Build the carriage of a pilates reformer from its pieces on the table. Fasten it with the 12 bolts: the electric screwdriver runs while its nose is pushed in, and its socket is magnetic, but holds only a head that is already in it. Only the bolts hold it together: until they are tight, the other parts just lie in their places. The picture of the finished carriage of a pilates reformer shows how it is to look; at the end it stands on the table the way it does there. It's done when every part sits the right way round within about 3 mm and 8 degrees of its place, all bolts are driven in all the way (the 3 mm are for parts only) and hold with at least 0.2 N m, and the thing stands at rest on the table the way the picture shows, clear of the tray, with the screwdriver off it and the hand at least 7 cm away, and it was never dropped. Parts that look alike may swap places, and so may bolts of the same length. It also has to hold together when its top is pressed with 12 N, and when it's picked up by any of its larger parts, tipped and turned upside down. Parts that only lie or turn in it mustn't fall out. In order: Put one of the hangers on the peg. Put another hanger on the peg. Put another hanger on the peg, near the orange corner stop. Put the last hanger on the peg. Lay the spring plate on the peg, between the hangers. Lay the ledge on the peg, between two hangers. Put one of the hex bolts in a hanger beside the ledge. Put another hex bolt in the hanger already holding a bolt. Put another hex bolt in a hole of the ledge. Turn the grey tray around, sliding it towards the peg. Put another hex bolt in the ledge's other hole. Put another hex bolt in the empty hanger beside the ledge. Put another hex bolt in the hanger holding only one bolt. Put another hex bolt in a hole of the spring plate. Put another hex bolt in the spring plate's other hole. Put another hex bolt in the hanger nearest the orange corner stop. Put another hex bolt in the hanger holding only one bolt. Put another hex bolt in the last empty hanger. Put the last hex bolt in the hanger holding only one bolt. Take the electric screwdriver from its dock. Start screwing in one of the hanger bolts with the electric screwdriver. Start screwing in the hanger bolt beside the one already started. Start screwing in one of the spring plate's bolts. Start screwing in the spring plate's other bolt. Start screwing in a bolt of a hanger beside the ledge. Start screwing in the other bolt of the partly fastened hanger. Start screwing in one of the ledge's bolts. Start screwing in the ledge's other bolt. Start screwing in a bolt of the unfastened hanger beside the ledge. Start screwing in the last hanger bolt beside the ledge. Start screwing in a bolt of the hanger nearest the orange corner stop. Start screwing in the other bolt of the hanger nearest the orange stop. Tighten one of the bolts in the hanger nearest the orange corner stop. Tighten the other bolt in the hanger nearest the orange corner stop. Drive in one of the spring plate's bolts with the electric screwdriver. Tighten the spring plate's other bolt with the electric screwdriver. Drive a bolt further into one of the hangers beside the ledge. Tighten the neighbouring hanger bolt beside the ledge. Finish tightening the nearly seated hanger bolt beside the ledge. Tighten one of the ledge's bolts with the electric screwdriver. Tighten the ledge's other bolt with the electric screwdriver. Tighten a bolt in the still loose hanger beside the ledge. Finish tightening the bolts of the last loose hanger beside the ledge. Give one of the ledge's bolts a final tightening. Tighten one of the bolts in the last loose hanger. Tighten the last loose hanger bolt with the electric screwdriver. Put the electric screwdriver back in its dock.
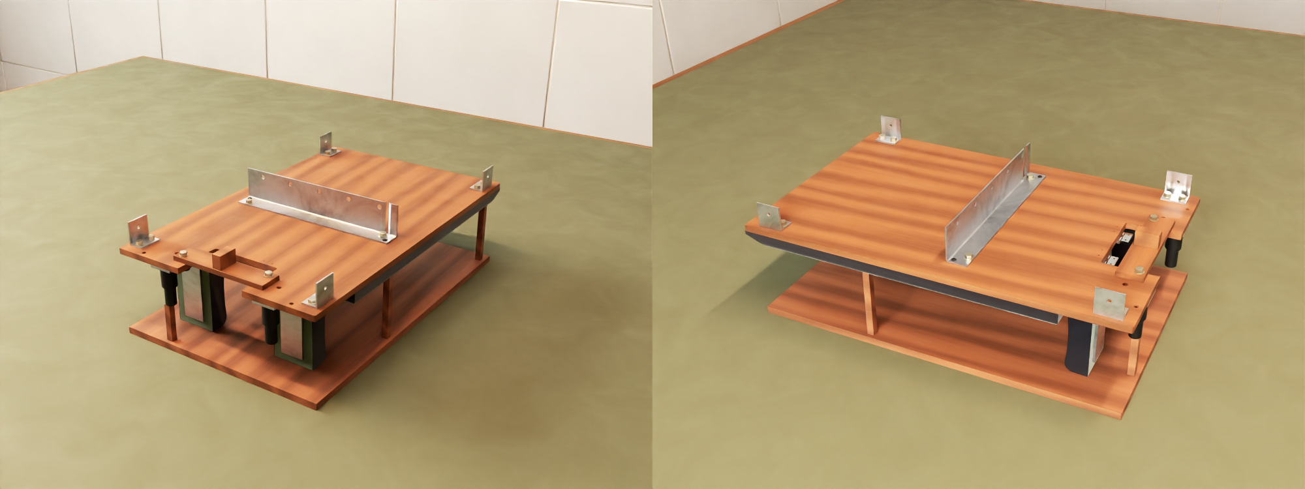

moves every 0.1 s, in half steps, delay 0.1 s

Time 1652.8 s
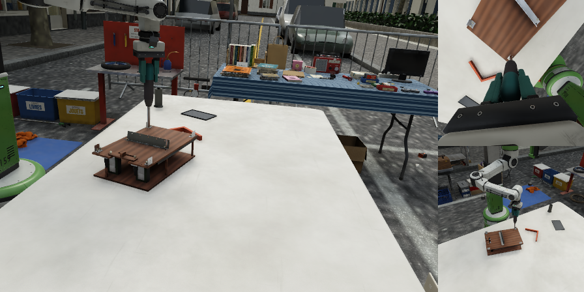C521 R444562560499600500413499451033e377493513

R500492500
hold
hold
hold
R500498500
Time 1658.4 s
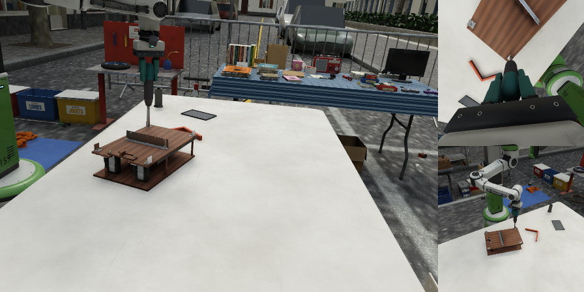C521 R444561560499600500413499451032e377493513

R500498500
R500502500500500500500
R500506500e495512503
R500512500
R500512500
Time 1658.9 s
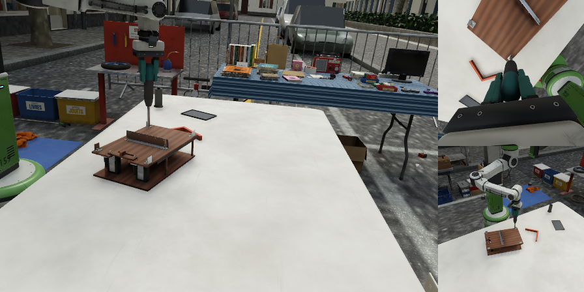C521 R444562560500600501413500451032e376494513

hold
R500500500
R498494500
R498494500
hold
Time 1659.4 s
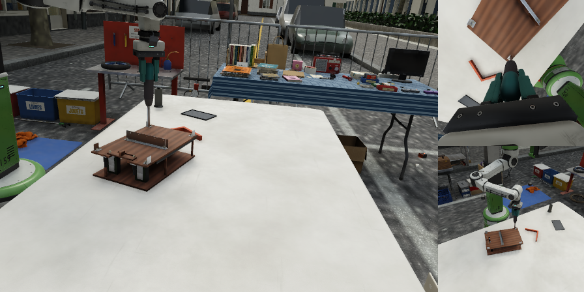C521 R444562560499600501413500451033e376494513

hold
hold
hold
hold
R500500500
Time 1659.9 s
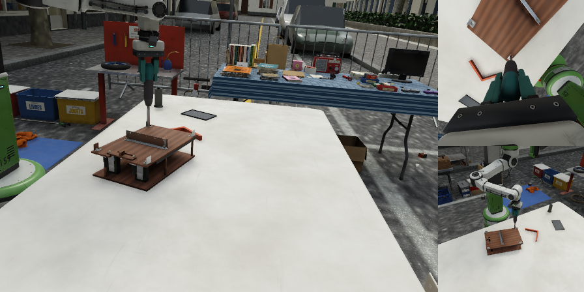C521 R444561560499600501413500451032e376494513

hold
R500502500
R500500498
hold
hold
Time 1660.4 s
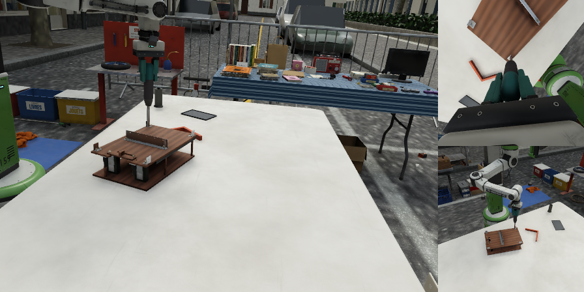C521 R444561560499600500413499451032e376494513

hold
hold
R496500499
R494500497
R494506497
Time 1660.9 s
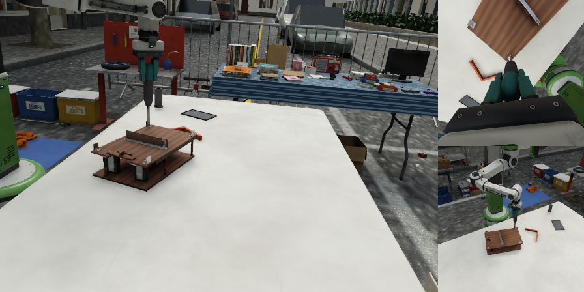C521 R444561559500600501413500451032e376494513

R496510499
R498512500
hold
R498498498
R498492500
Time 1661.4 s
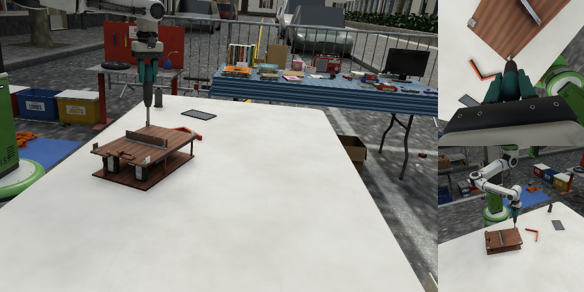C521 R443562559500600502414501450033e375495513

hold
R498496500
hold
hold
hold
